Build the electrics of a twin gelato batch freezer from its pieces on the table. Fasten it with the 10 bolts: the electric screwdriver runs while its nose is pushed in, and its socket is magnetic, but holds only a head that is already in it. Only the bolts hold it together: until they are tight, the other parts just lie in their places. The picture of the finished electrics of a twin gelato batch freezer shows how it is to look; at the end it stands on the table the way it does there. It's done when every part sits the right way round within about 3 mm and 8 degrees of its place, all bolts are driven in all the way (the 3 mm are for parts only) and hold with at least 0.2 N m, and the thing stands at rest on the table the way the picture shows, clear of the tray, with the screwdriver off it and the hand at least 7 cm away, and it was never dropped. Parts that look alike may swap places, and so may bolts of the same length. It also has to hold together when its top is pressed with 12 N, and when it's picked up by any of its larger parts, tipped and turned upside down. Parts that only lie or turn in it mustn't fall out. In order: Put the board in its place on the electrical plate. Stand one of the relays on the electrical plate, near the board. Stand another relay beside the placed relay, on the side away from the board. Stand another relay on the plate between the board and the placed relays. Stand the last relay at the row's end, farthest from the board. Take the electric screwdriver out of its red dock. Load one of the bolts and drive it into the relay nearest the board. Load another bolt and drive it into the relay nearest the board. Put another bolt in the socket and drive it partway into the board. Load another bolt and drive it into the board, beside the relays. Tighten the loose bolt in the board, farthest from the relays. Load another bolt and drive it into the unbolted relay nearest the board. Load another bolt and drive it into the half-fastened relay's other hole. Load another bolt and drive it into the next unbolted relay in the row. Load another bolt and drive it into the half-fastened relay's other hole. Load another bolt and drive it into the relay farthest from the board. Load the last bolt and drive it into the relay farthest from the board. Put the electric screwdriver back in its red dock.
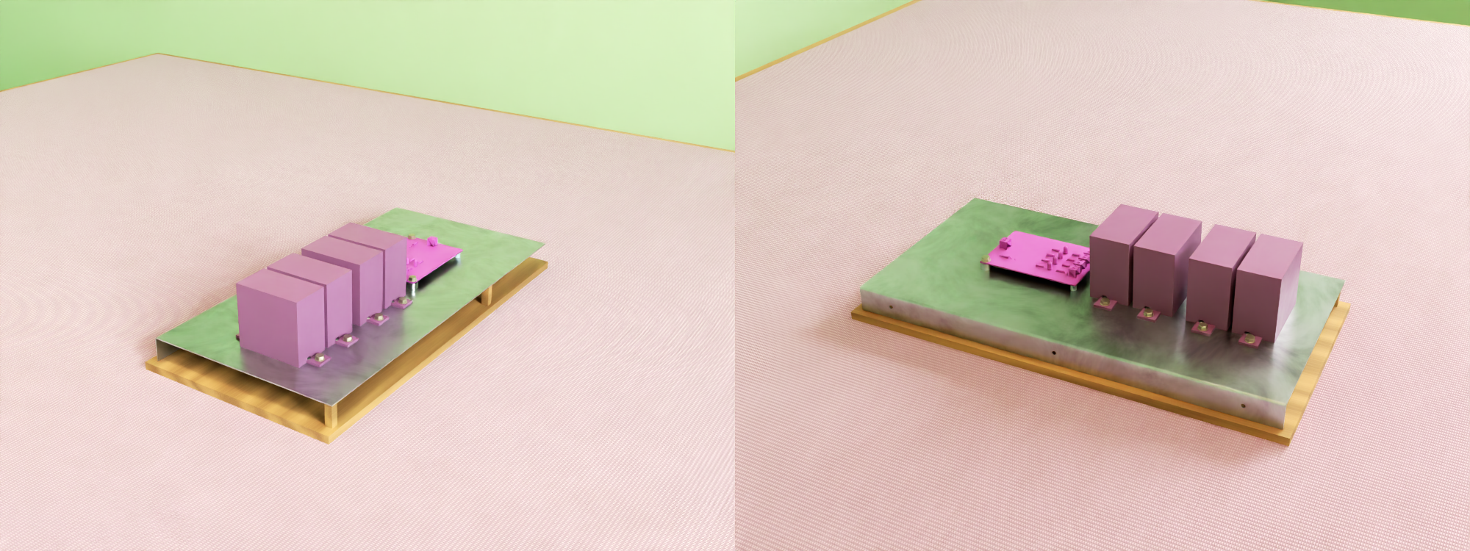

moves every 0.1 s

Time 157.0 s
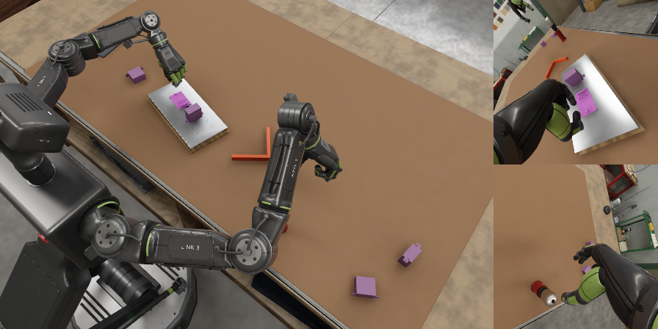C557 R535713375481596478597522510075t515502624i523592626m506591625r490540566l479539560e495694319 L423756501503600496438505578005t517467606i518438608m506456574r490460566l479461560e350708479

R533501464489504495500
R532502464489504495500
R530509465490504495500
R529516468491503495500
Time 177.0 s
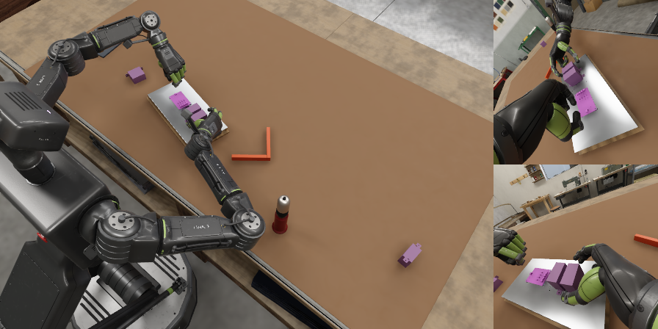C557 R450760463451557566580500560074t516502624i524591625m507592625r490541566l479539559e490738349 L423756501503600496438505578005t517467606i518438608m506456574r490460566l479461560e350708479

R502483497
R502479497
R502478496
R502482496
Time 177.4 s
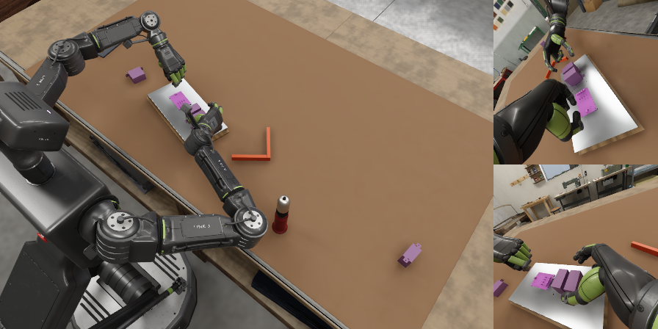C557 R451752462451557566581500559074t516502624i524591625m507592625r490541566l479539559e492734349 L423756501503600496438505578005t517467606i518438608m506456574r490460566l479461560e350708479

R501487497
R500492499
hold
hold
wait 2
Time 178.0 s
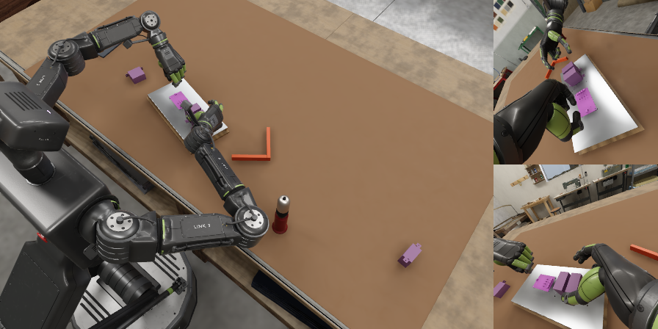C557 R452749462451557566580500559074t516502624i524591625m507592625r490541566l479539559e492732349 L423756501503600496438505578005t517467606i518438608m506456574r490460566l479461560e350708479

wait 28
L499497499
L500491499
L500486499
L500489499
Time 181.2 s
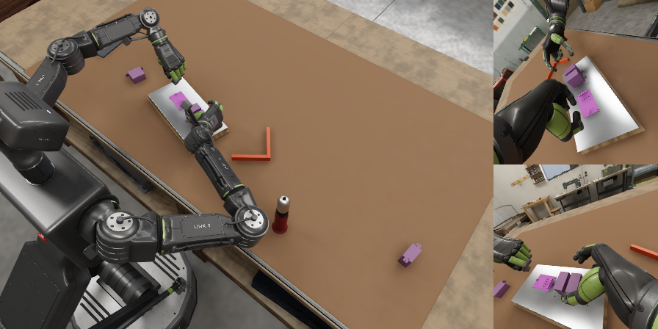C557 R452749462451557566580500559074t516502624i524591625m507592625r490541566l479539559e492732349 L423753501504600496438505578005t517467606i518438608m506456574r490460566l479461560e351706479

hold
hold
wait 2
Lt501503503i499497504m500500502
Lt501512512i499485514m499498518
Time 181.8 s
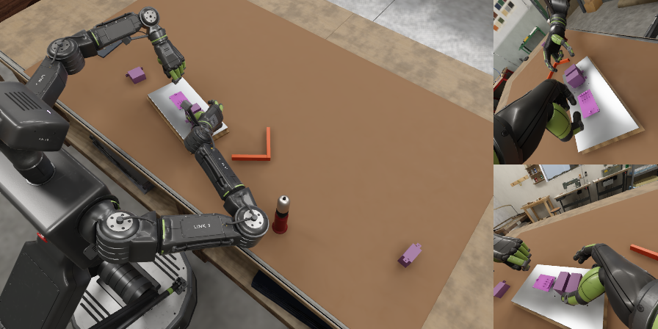C557 R452749462451557566580500559074t516502624i524591625m507592625r490541566l479539559e492732349 L423753501503600496438505578008t518469608i517436611m506456576r490460566l479461560e351706479

Lt500528518i500469517m498484538
Lt499535513i503467510m499452545
Lt498530504i505477502m501442529
Lt498517499i506490500m502463510
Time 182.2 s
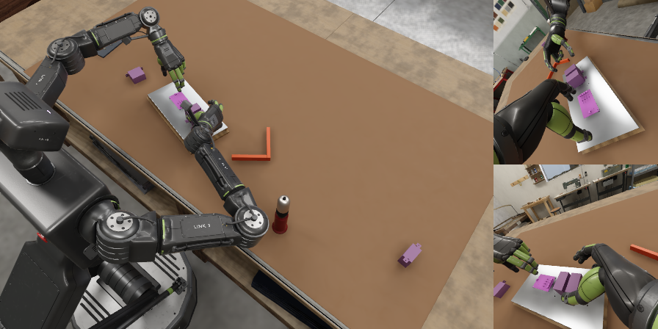C557 R452749462451557566580500559074t516502624i524591625m507592625r490541566l479539559e492732349 L423753501503600496438505578091t516507624i521399625m505405626r490460566l479461560e351706479

Lt498508499i504494499m501481500
hold
Lt500501500m500495500
hold
hold
